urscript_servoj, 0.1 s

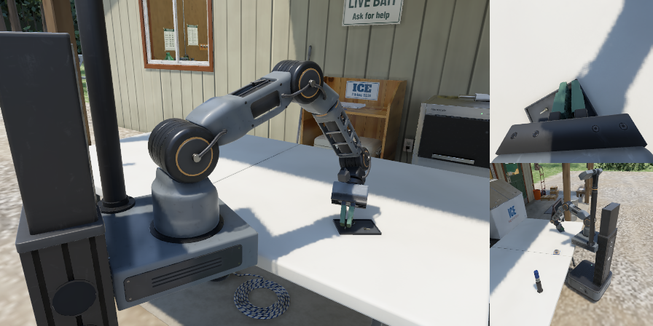R joints -4 61 79 -23 76 157, 500 -40 30, -50 -43 -75, -65 76 0, 6. Torso joints 480. Base. Camera -137 -617 475, 46 83 -32, 88 -48 0
servoj([-0.0741, 1.0617, 1.3799, -0.4072, 1.3327, 2.7444])
rq_move(239)
set_torso([0.480])
set_base([0.000, 0.000, 0.0000])

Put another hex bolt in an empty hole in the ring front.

servoj([-0.1152, 1.0355, 1.3776, -0.3985, 1.3476, 2.6695])
rq_move(255)
set_base([0.000, 0.000, 0.0005])
